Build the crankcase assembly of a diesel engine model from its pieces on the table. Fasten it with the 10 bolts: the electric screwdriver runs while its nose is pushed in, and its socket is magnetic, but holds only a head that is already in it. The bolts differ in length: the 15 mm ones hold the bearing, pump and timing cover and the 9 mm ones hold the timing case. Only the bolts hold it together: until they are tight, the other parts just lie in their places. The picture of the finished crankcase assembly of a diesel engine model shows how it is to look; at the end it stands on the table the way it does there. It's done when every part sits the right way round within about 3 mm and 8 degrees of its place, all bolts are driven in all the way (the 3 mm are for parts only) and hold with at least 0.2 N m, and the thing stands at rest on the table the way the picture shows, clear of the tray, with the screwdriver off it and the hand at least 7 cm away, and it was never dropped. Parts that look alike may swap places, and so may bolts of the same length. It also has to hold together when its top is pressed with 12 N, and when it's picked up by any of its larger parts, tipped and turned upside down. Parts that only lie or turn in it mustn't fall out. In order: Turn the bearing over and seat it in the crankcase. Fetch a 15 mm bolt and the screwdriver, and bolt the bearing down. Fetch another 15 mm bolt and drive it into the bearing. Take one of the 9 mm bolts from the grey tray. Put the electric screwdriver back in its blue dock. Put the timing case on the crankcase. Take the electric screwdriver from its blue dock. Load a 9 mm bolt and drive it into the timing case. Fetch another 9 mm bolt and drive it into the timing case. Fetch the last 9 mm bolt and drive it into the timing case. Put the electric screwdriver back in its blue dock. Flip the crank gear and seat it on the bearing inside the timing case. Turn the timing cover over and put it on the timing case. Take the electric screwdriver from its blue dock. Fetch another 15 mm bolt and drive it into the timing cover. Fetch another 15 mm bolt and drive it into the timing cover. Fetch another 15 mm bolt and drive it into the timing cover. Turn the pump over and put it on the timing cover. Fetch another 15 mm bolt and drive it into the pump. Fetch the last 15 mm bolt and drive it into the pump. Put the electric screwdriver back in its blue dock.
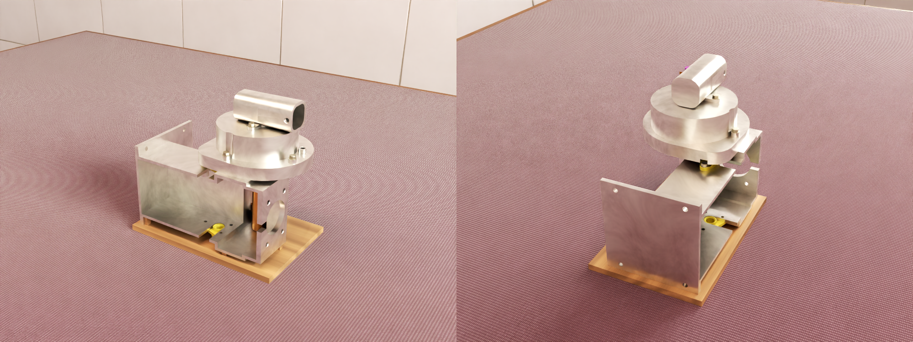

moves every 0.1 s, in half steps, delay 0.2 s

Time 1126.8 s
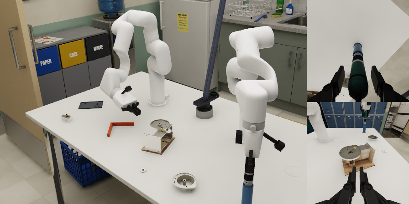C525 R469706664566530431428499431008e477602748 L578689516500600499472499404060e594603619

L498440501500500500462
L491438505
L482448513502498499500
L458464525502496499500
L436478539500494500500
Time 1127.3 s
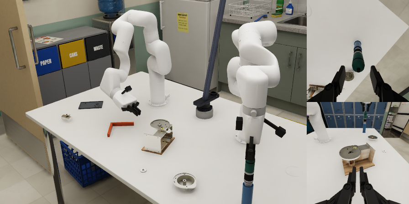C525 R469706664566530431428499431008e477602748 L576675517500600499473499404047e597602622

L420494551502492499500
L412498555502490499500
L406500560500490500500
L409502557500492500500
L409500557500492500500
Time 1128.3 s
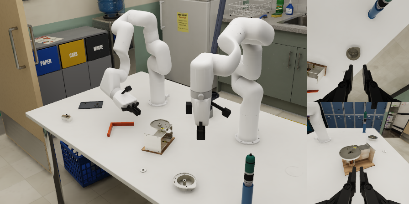C525 R469706664566530431428500431008e477602748 L529671548500600499490499401022e597600630

L409500557500490500500
L406498557500490500500
L408502558500492500500
L406502560500492500500
L412510557501490502500
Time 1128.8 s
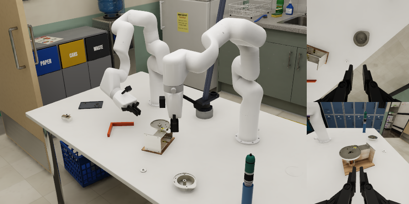C525 R469706664566530431428499431008e477602748 L506672563500600499498499400022e589602631

L421524552501490502500
L439548537500490500500
L451572529500492500500e460516508
L464594523500492500500
L469600519500490500500
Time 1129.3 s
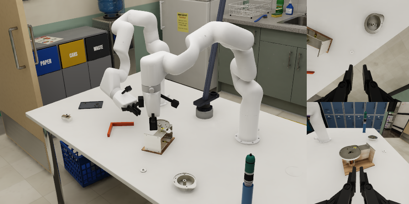C525 R469706664566530431428499431008e477602748 L488684574501600500506500400022e578606631

L473602515500490503500
L472608519501490502500
L472606519498490501500
L472600519498492501500
L478594517498494501500
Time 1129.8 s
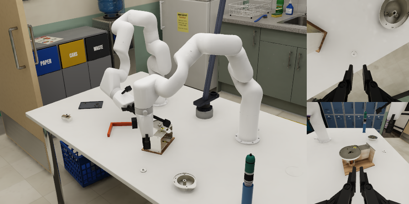C525 R469706664566530431428499431008e477602748 L481710579501600500516500401022e567612632

L482586513501494502500
L488562508
L494544502498498501500
L499522498498498501500
L500512500
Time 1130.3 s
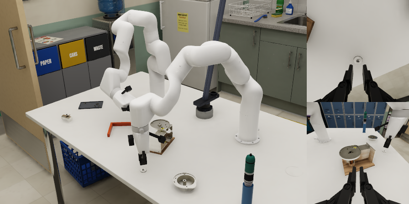C525 R469706664566530431428499431008e477602748 L477727581500600500519500402022e558619631

hold
hold
hold
hold
hold
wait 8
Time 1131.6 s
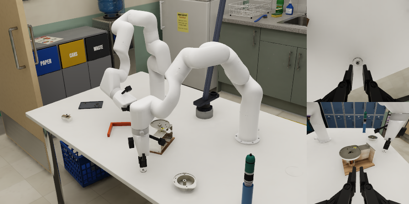C525 R469706664566530431428499431008e477602748 L477728581500600500520500402022e558620631

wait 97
L500502500
L500508500
L500516500
L501522502
L501526502
L500526500
L502522499
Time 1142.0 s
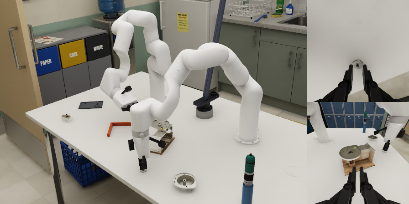C525 R469706664566530431428499431008e477602748 L477732582500600500520500402022e556621631

L500512500
L500504500
L500504500
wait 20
L500504500500500500490
L500504500500500500490
L500504500500500500490
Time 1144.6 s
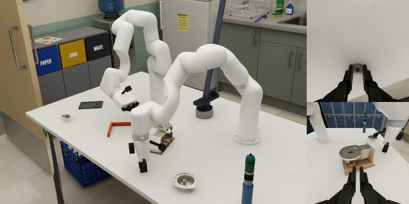C525 R469706664566530431428499431008e477602748 L477735581500600500520500402022e555622631

L501504502500500500491
L503504500500500500494
L503504500500500500494
L503504500500500500494
hold
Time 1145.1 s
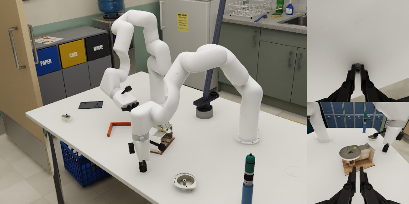C525 R469706664566530431428499431008e477602748 L477735581500600500520500402011e555622631

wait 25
L503502500
R497502503 L503500500
R491500508502500499500 L501488502503502500500
R483498514503502495531 L501470504503504503500
R482488513513506481500 L499448514510510512500
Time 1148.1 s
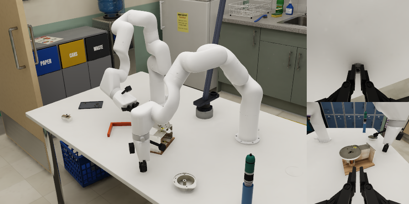C525 R468706665566530431427501431008e476602748 L477734582500600501519501402011e556622630

R485476505525512465500 L502440533518518521500
R491460489538518446500 L505432549527526532500
R499450477547520433500 L504430563532532541500
R504442470554520422500 L507426566535534549500
R504440468554518422500 L507428566532534552500
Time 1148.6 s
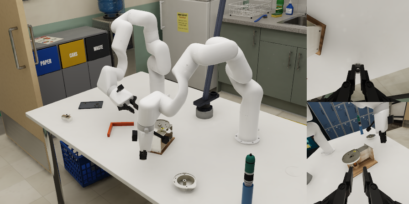C525 R466699664567523429428544446032e477602749 L478719591480596520499520402011e569611628

R504440468555516420500 L507426566530534556500
R504440468558514421500 L508426567528532557500
R505442469558512418500 L509424566527528559500
R505442469557508419500 L506422569525526560500
R507446468554506425500 L507422566524524564500
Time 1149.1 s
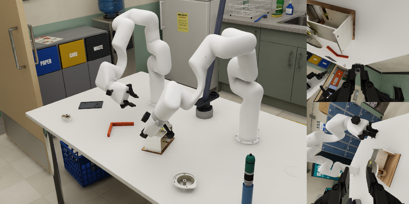C525 R467683656569510428477597491039e479601750 L480700608450570551459533415011e585603628

R508452467546504434500 L508424567522520565500
R514466467533502453500 L508424564519516565500
R522480468519502470500 L510424563518512567500
R525490471509502487500 L509430553517508562500
R522498476 L507444544515506551500
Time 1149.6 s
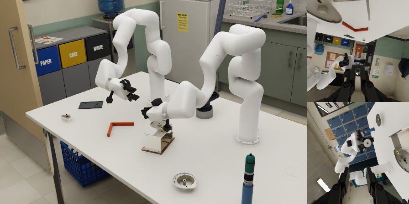C525 R471672646569500428529592527039e481601749 L483679627432520570430511429011e593601631

R515500484500500500500 L505462530510504536500
R511500491 L503480519506502519500
R500500497 L501492504504500507500
hold
hold
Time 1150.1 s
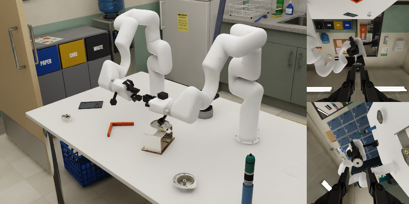C525 R473672643569500427529592527039e481601748 L484672632431500572428500431011e593601631

hold
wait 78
R502500499
R505500496
R511500488
R517500483
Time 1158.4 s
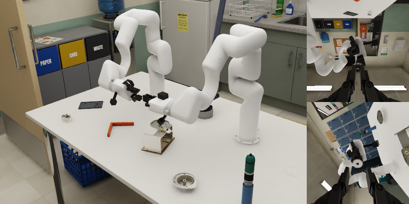C525 R474672643569500427529592527039e482601748 L484672632431500572428500431011e593601631

R521500479501500502500
R520500477
R516498481
R511500488
R509500492
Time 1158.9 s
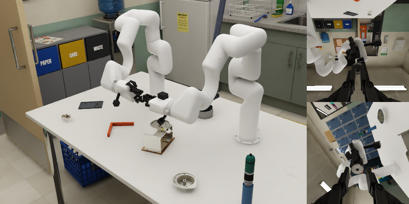C525 R478672638569501427529592528039e482601747 L484672632431500572428500431011e593601631

hold
hold
hold
hold
hold
R500500500
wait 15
R500500500500500500461
hold
hold
hold
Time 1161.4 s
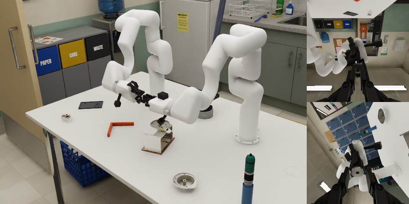C525 R479672637569501427529592528038e482601747 L484672632431500572428500431011e593601631

hold
L500500500
hold
hold
hold
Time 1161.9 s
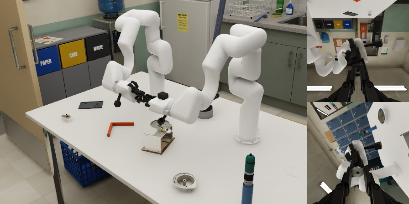C525 R479672637569501427529592528029e482601747 L484672632431500572428500431011e593601631

hold
hold
hold
hold
hold
hold
L500500500500500500514
L500500500500500500511
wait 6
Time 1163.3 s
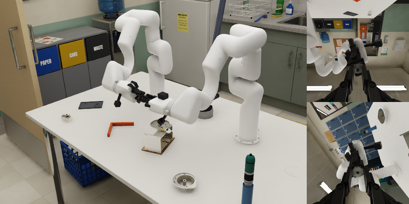C525 R479672637569501427529592528029e482601747 L484672632431500572428500431022e593601631

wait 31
R497500503 L503500497
R491500511 L511500491
R480500520 L520500480
R474502528498500504500 L528502465497500497505
R474504531499498511500 L536508453493500495500
R484512524498498525500 L539518438485500489500
